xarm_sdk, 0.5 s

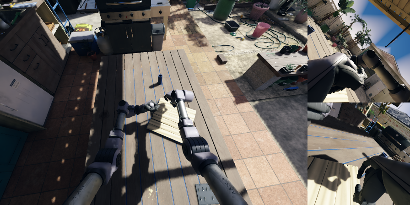R 674 -125 822, 0 1 -100, 79 61 0, 5, tips 15 32 108, 22 61 110, 5 44 74, -11 40 66, -27 38 59. L 531 -39 961, -53 -84 12, -85 52 -8, 0, tips 36 -60 104, 21 -35 71, 5 -34 70, -10 -30 65, -26 -32 59. Base. Head 0 60. Camera 227 0 1590, 50 0 -87, 0 -100 0
right.set_servo_cartesian([674.5, -125.5, 822.2, 179.9, -0.3, 127.7])
right.set_gripper_position(48)
right.move_thumb(15.3, 31.8, 108.5)
right.move_index(22.1, 60.9, 109.6)
right.move_middle(5.0, 43.5, 73.8)
right.move_ring(-11.3, 40.4, 65.8)
right.move_little(-27.1, 37.8, 59.4)
left.set_servo_cartesian([531.5, -38.7, 961.3, -34.3, -81.8, 92.3])
left.set_gripper_position(0)
left.move_thumb(35.7, -60.3, 104.5)
left.move_index(20.8, -35.1, 71.2)
left.move_middle(5.0, -34.3, 70.4)
left.move_ring(-10.5, -30.5, 64.9)
left.move_little(-25.8, -31.7, 58.7)
base.move(0.0, 0.0, 0.0)
head.move(-0.1, 60.0)

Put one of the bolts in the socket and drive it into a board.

right.set_servo_cartesian([674.2, -125.0, 822.3, 179.9, -0.3, 127.8])
right.set_gripper_position(45)
right.move_thumb(15.0, 31.7, 108.6)
right.move_index(21.9, 60.9, 109.9)
right.move_middle(5.0, 43.7, 73.0)
right.move_ring(-11.4, 40.5, 65.5)
right.move_little(-27.3, 37.5, 58.8)
left.set_servo_cartesian([528.8, -40.3, 955.4, -34.8, -82.1, 92.8])
left.move_thumb(34.7, -63.6, 102.9)
left.move_index(21.8, -44.0, 55.6)
left.move_middle(5.0, -43.2, 57.4)
left.move_ring(-11.5, -43.6, 54.2)
left.move_little(-27.8, -40.4, 49.4)
